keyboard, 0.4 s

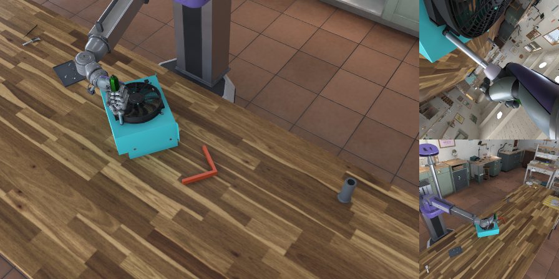R -305 1079 1002, 9 9 -99, 99 14 10, 0, tips 35 64 103, 19 32 75, 6 29 74, -8 27 69, -19 29 64. Base. Camera 1344, 0 77 63, 100 0 0

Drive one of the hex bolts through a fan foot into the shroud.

> f1
